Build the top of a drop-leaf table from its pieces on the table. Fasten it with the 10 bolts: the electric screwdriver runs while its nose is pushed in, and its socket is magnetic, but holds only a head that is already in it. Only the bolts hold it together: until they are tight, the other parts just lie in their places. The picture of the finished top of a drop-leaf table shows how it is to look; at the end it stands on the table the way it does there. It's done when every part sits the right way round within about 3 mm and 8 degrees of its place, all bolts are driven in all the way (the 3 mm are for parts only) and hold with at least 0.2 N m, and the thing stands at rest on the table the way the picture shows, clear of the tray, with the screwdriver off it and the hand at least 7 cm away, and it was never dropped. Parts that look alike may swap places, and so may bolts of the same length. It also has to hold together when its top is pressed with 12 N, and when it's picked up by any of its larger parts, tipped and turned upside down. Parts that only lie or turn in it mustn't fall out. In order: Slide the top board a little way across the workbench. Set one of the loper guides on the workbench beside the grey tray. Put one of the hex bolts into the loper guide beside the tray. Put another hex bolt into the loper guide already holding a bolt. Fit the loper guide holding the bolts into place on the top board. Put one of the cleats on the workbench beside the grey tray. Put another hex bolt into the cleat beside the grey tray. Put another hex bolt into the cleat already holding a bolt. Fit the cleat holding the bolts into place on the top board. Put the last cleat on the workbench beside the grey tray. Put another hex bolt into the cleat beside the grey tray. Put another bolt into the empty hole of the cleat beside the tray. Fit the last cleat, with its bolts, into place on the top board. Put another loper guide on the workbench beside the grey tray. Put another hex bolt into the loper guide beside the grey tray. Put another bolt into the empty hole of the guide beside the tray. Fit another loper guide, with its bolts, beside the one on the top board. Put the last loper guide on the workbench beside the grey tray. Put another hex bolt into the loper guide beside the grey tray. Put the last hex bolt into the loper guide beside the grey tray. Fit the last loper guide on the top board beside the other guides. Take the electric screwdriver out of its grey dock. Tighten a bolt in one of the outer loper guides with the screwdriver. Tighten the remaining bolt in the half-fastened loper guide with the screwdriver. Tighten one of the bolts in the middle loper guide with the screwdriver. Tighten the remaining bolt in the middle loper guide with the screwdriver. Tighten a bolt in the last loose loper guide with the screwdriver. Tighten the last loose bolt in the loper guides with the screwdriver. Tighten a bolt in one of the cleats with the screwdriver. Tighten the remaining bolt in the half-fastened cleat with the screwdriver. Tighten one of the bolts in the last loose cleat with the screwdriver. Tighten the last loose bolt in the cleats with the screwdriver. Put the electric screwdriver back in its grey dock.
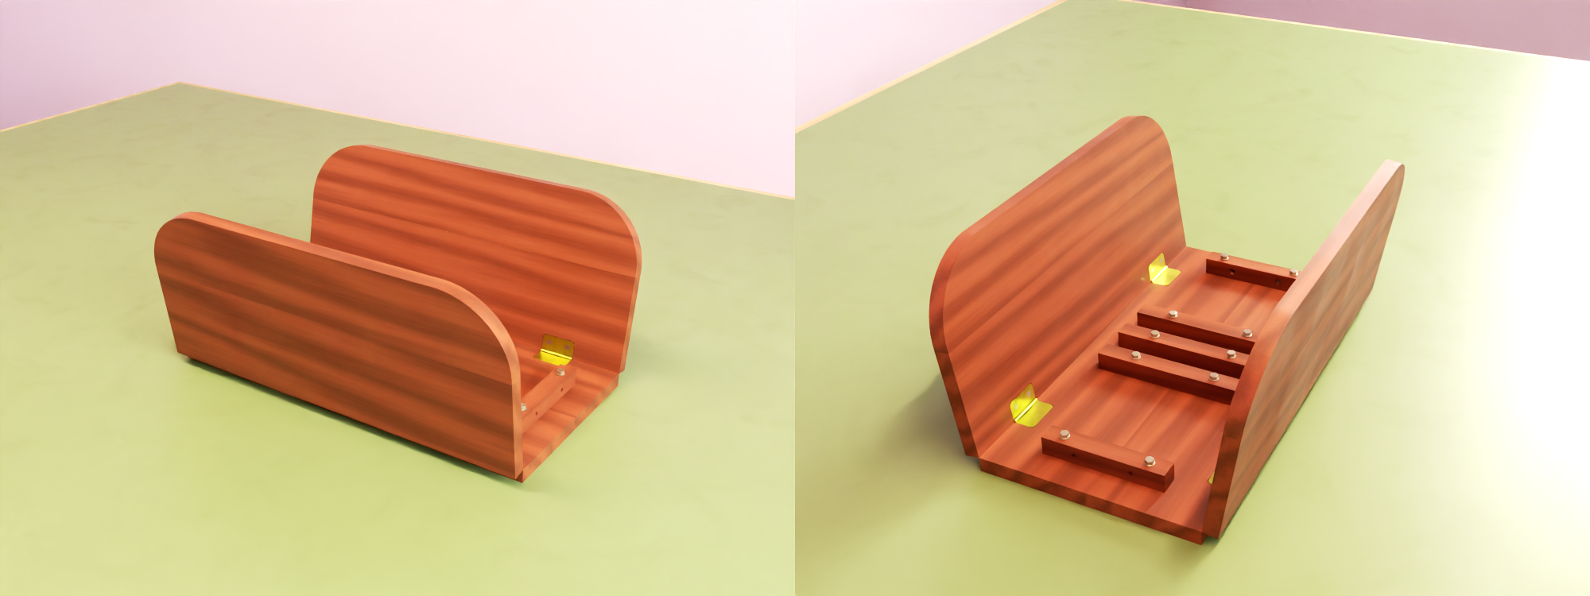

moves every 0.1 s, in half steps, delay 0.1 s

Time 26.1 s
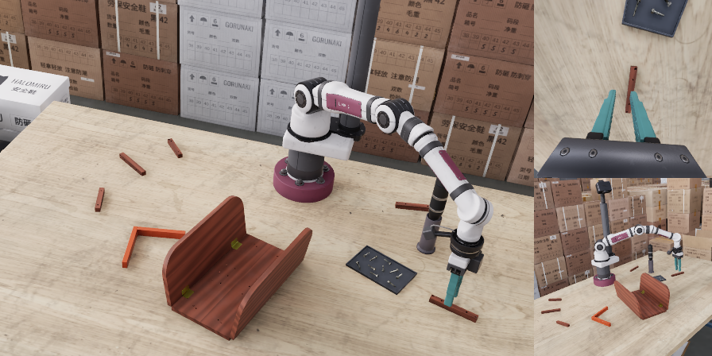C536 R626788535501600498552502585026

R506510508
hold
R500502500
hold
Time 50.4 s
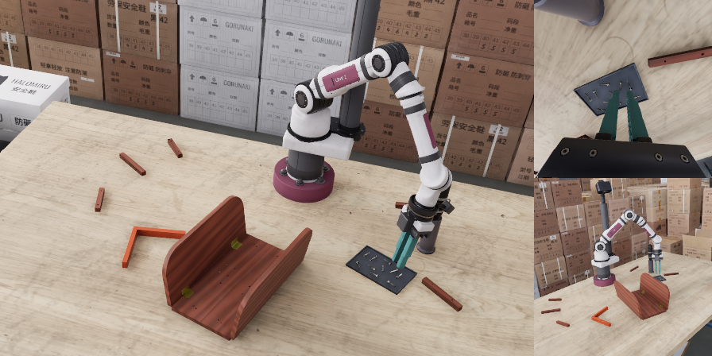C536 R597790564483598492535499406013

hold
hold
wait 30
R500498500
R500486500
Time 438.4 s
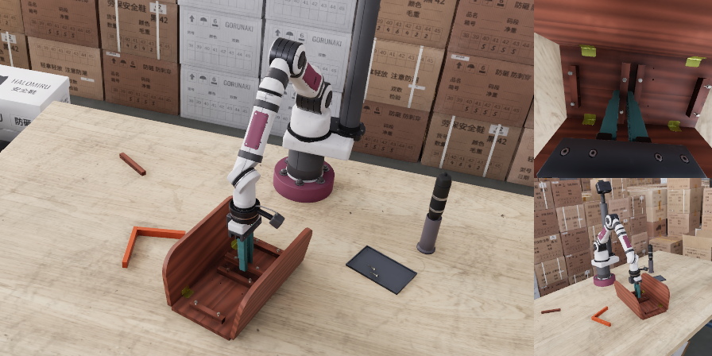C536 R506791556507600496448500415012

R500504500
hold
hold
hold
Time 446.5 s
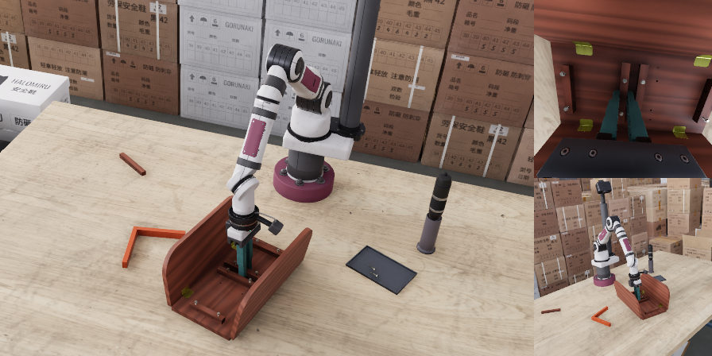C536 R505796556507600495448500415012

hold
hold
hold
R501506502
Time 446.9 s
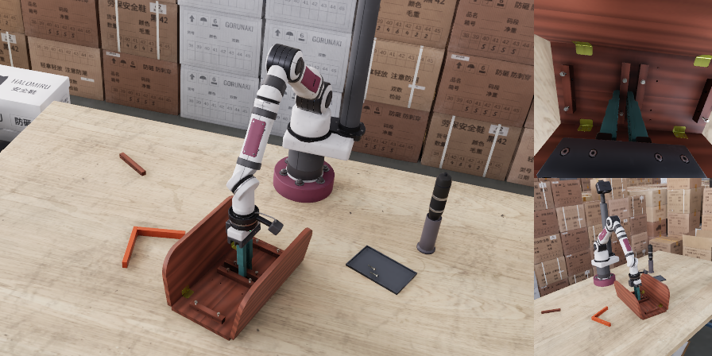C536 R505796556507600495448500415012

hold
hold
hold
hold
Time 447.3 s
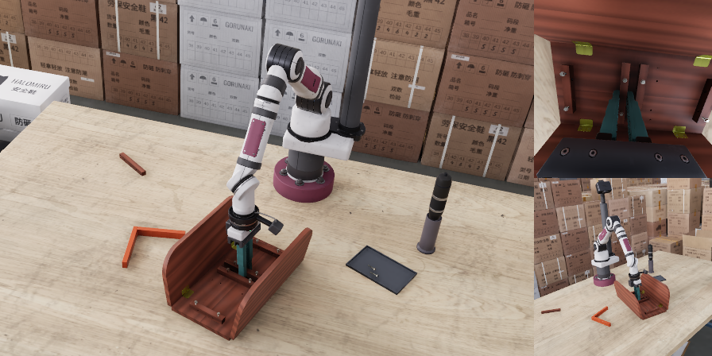C536 R505796556507600495448499415012

hold
hold
hold
hold
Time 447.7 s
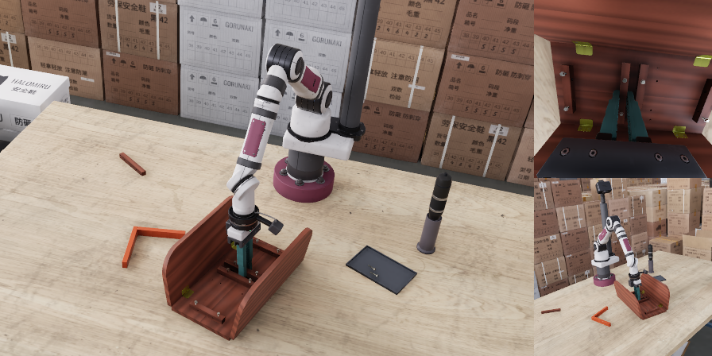C536 R505796556507600495448499415012

hold
hold
hold
hold
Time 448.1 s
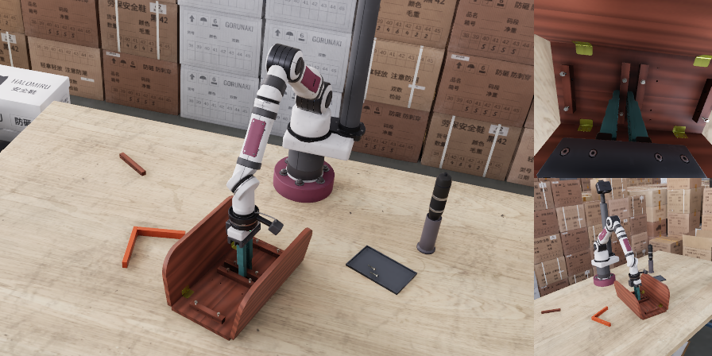C536 R505796556507600495448499415012

hold
hold
hold
hold
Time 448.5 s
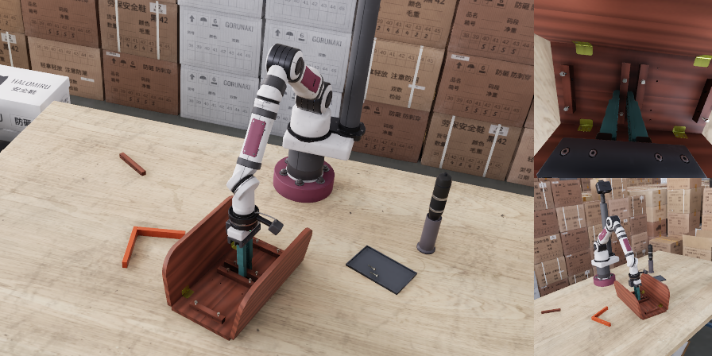C536 R505796556507600495448499414012

hold
hold
hold
hold
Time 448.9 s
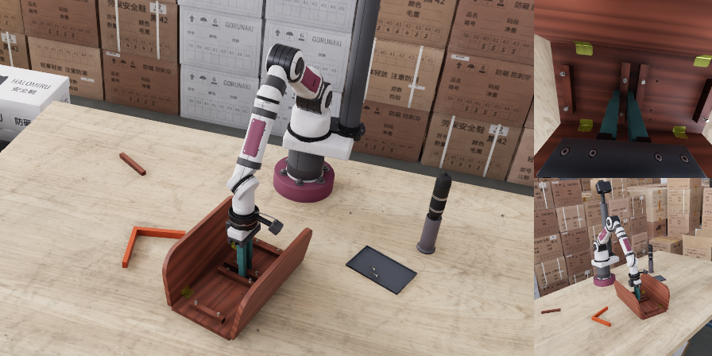C536 R505796556507600495448499414012

hold
hold
hold
hold
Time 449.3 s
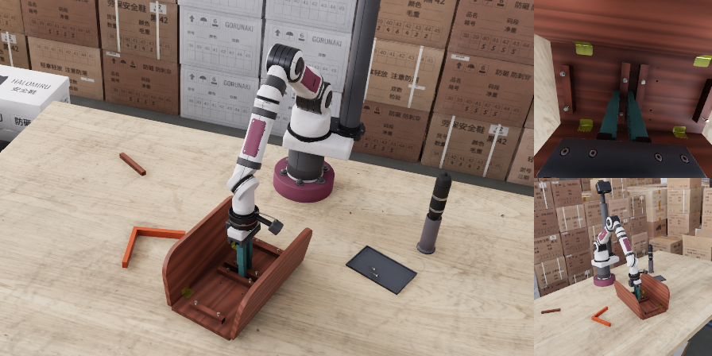C536 R505796556507600495448499414012

hold
hold
hold
hold
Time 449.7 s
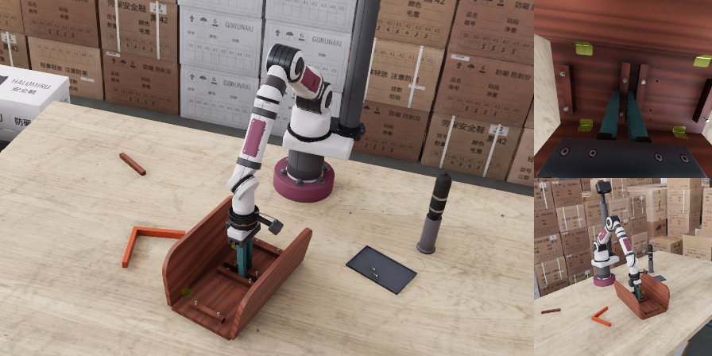C536 R505796556507600495448499414012

hold
hold
hold
hold
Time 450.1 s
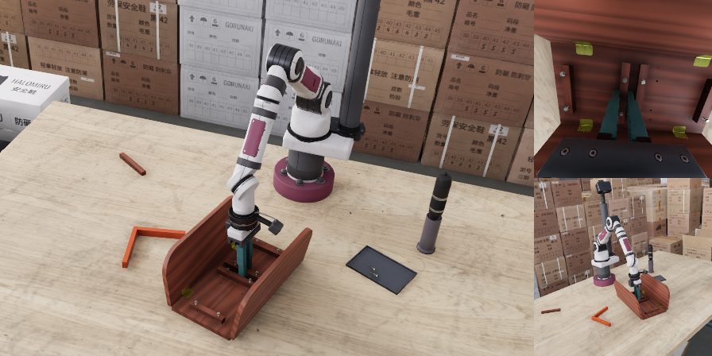C536 R505796556507600495448499414012

hold
hold
hold
hold
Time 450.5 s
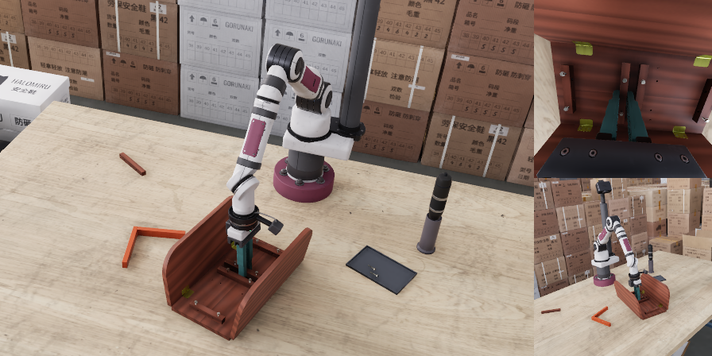C536 R505796556507600495448499414012

hold
hold
hold
hold
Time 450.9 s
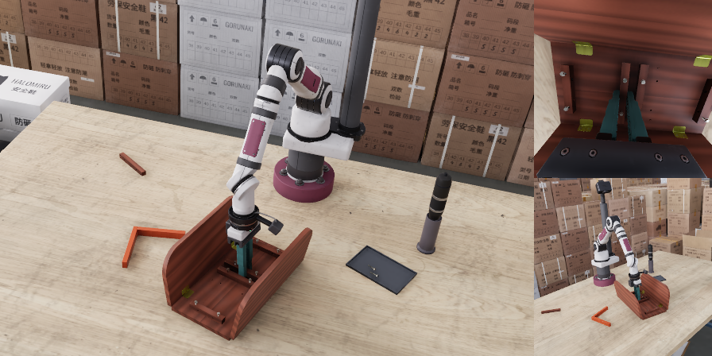C536 R505796556507600495448499414012

hold
hold
hold
hold
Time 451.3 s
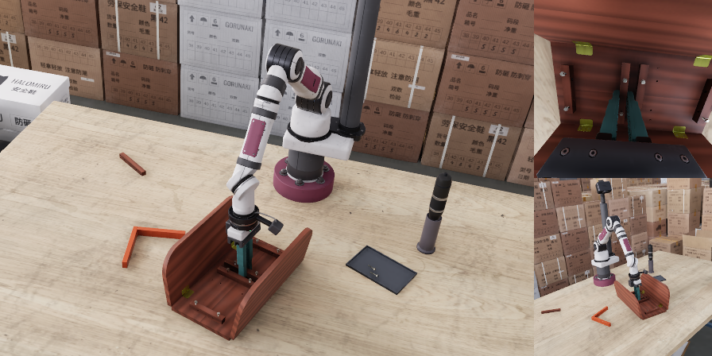C536 R505796556507600495448499414012

hold
hold
hold
hold
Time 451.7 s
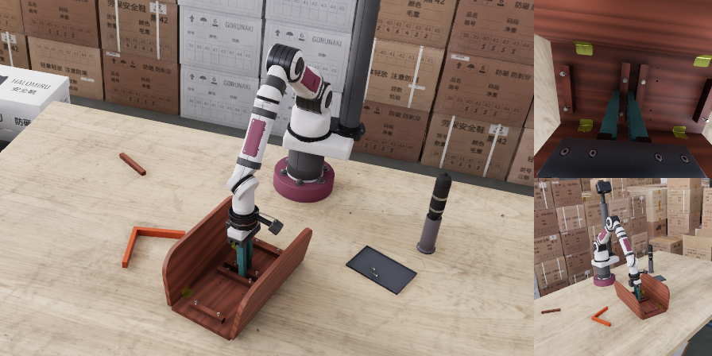C536 R505796556507600495448499414012

hold
hold
hold
hold
hold
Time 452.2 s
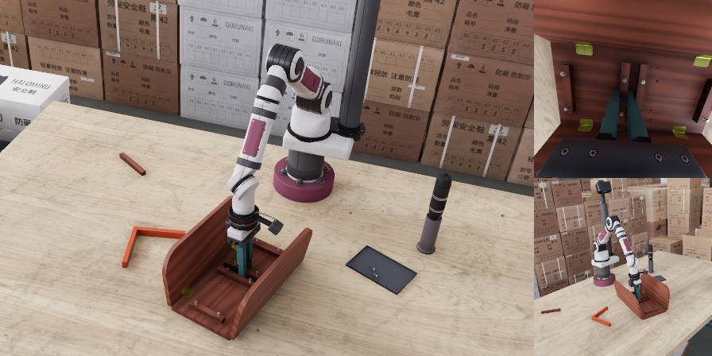C536 R505796556507600495448499415012

hold
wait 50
R500506500500500500514
R500506500500500500507
hold
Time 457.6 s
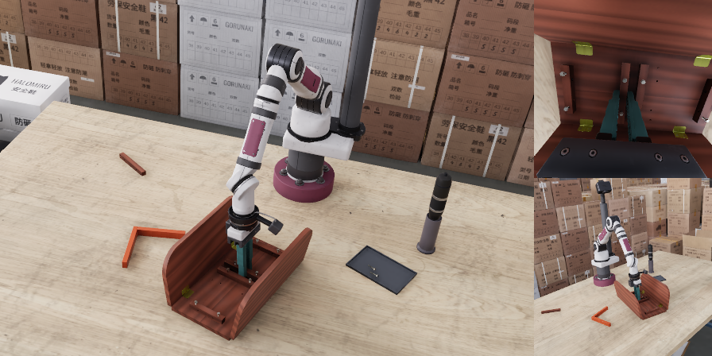C536 R505796556507600495448499415012

hold
R500500500
R500496500
R500488500
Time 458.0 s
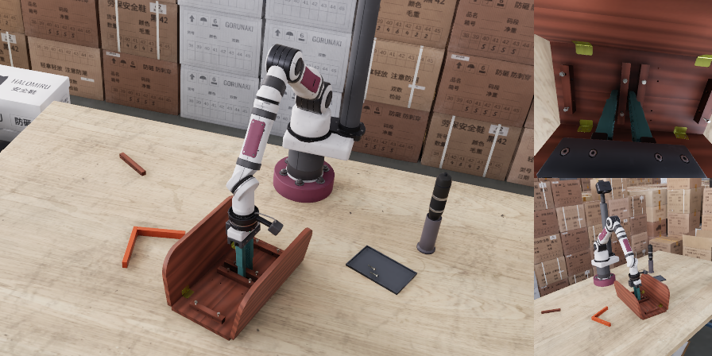C536 R506796556507600495448500415019

R500478500
R500466500
R501448502
R498430505
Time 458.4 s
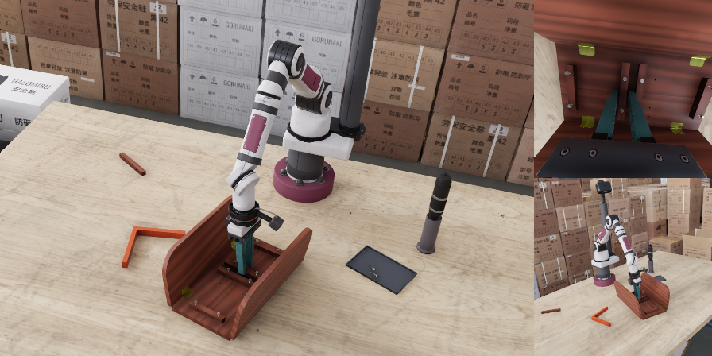C536 R506792556507600495448499415019

R492410515
R486398525502502499500
R480400543
R472408558503504501507
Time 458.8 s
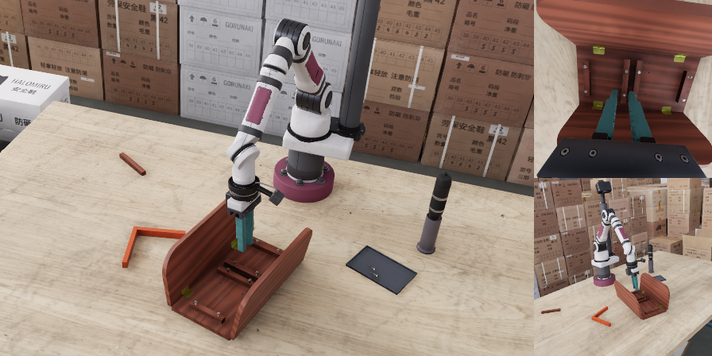C536 R504774559507600494448499415019

R465426575503506501500
R460442590504506500500
R455462599505506502500
R453480602505506502500
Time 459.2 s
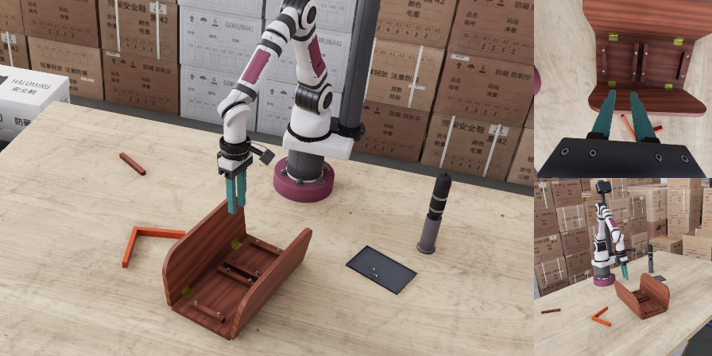C536 R497758574507600494445499417026

R450494606505506502500
R450504606505508502500
R450512606505508502500
R452518605505508502500
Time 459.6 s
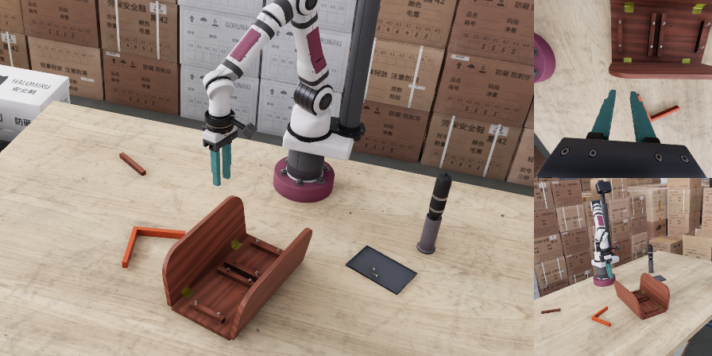C536 R487756595506600495441499419026

R452524605505506504500
R452530605505506504500
R453534607504506503500
R452536605505506502500
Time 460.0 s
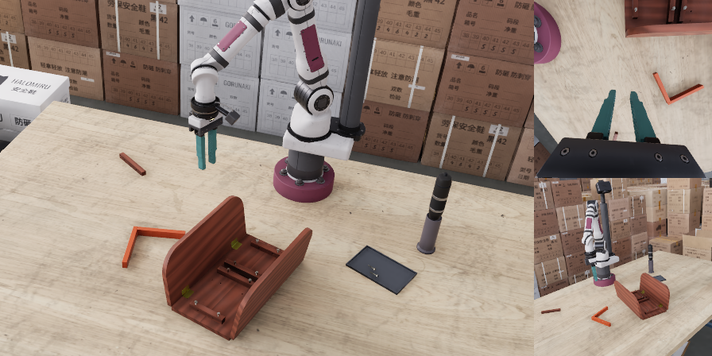C536 R477760616504600496437499423026

R453542602506508503500
R454544600505508504500
R454544600505506504500
R451546599505506504500
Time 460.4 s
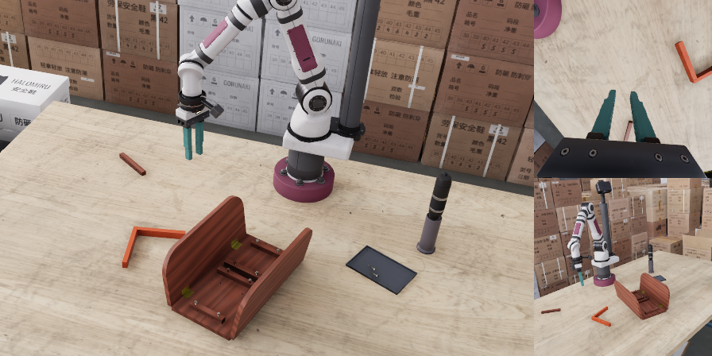C536 R467769637503600496433500426026

R453548598506506503500
R456550596505506502500
R458550595504506503500
R460550590505506504500
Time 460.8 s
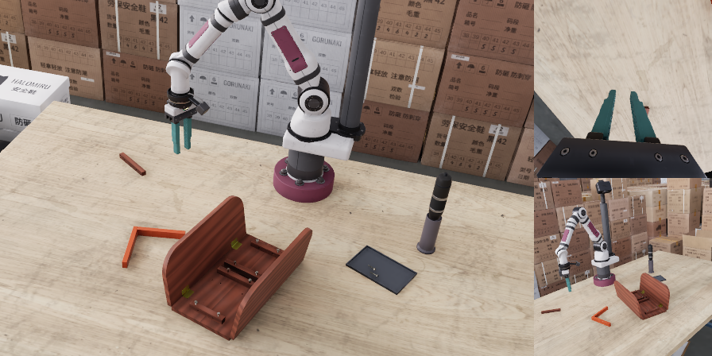C536 R458778656502600498430500429026

R464542576505506504500
R470534562
R479524541504502503500
R486514525
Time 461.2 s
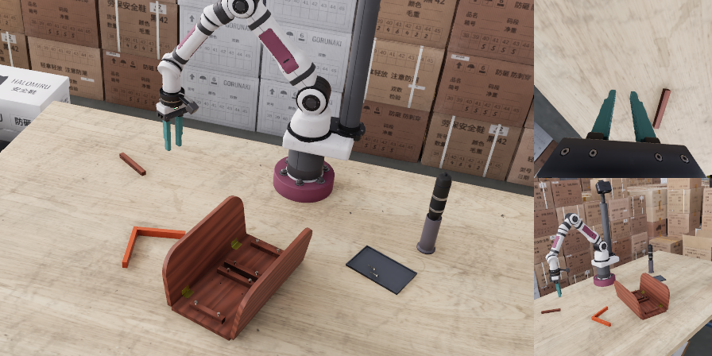C536 R451787672501600498427500432026

R493506513
hold
hold
hold
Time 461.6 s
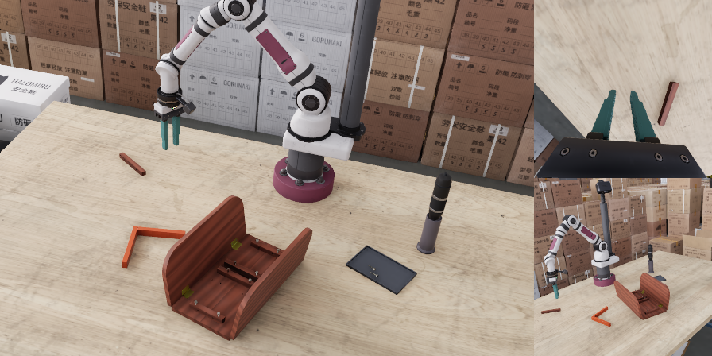C536 R449789675500600500427500432026

hold
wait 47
R494500497
R481498490
R459494479500502500500
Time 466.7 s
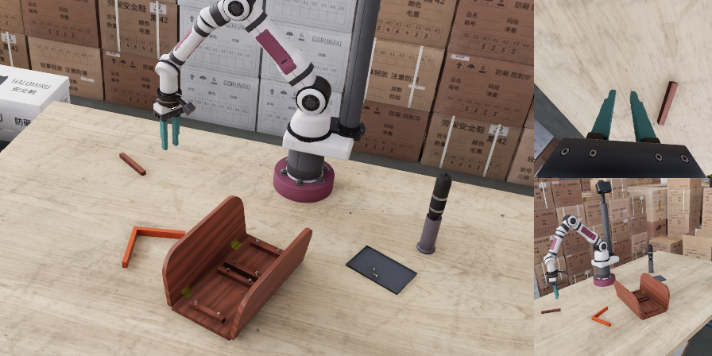C536 R448789675500600500427500432026

R433492463
R415494455
R408498452
R421504458
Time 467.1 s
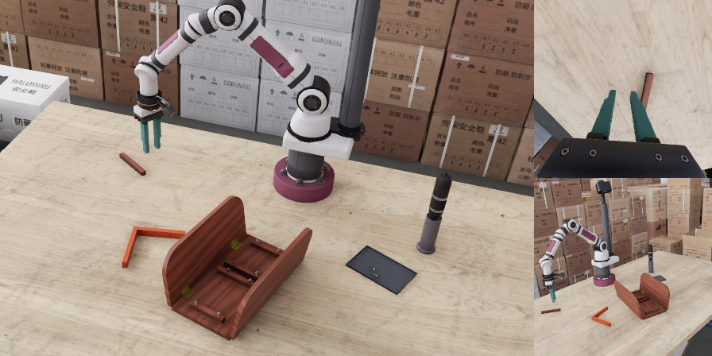C536 R434787667501600500426501433026

R446512472497502504500
R472516486
R488512495499500503500
R495508498
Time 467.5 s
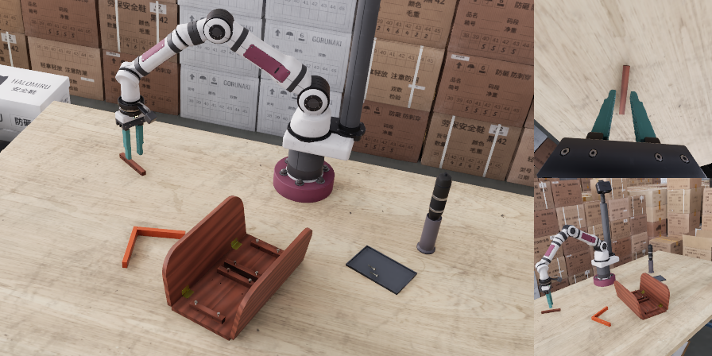C536 R424790662501600499426500433026

hold
hold
hold
hold
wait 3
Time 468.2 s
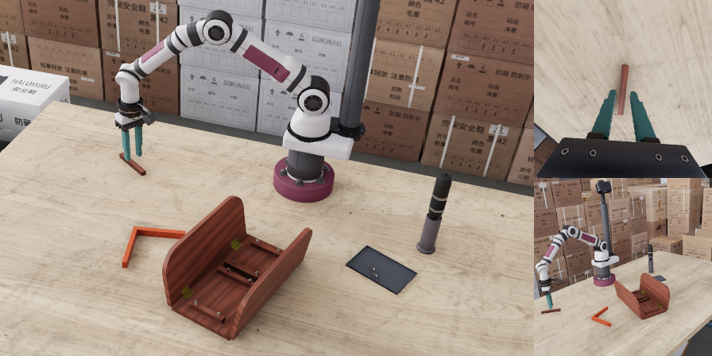C536 R424790662500600499426500433026

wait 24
R498508501
R494520506
R495526507
R497530506
R497526504
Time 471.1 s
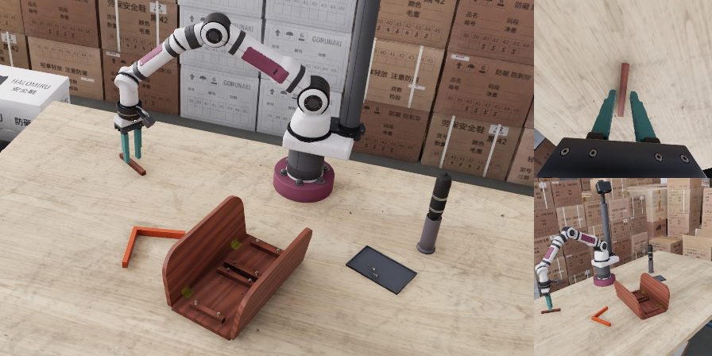C536 R423794663500600499426500433026

R498518501
R500510500
hold
hold
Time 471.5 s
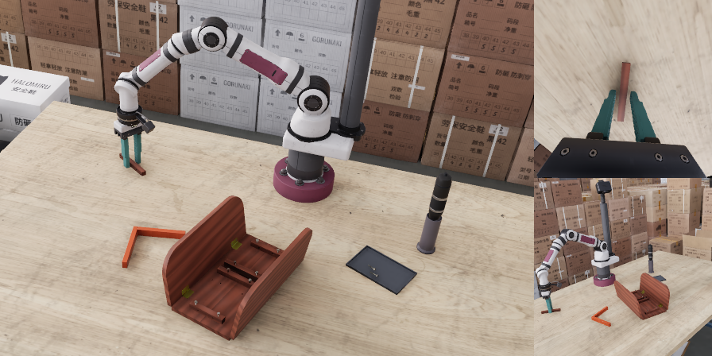C536 R423798663500600499426500433026

R500500500500500500474
hold
hold
hold
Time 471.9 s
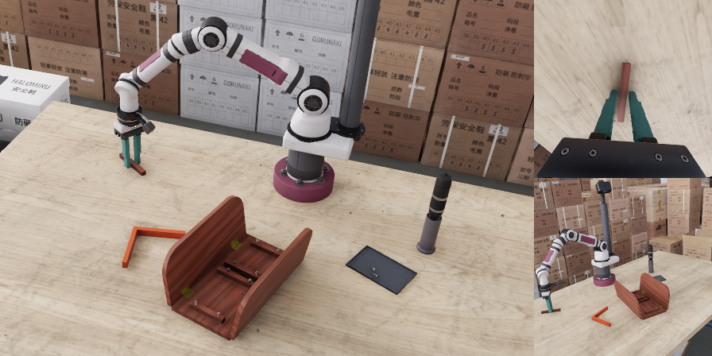C536 R423798663500600499426500433015

hold
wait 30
R500496500
R500490500
R504476498
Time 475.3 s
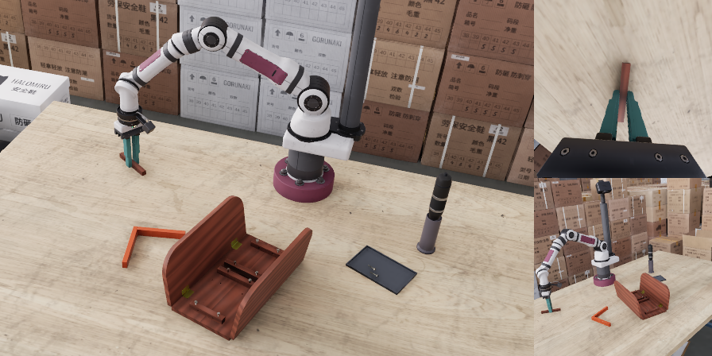C536 R423798663500600499426500433012

R507462496
R515442485
R524426469
R529418448
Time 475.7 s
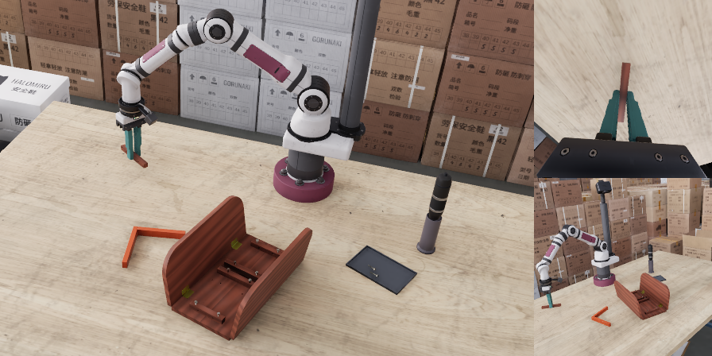C536 R425788661499600500426499433012

R528420430
R527428415499502498500
R525436407
R526444400
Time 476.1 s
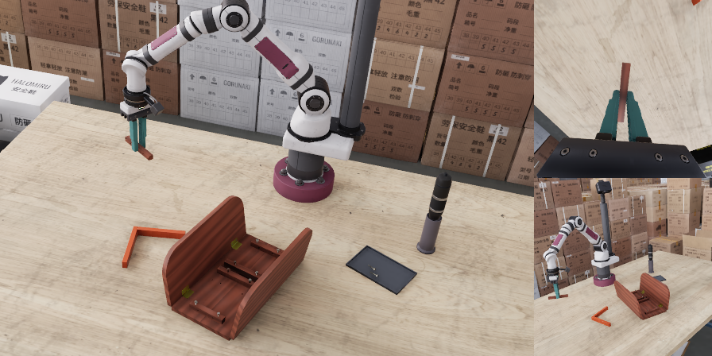C536 R431772646499600500425499434012

R527452397
R530456395
R535460395
R539464395497502499500
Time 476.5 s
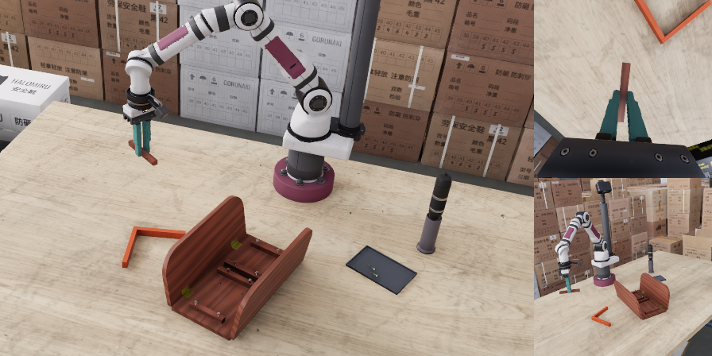C536 R437762626499600500425499434012

R541470394
R546474396
R551478396
R557480399499502498500
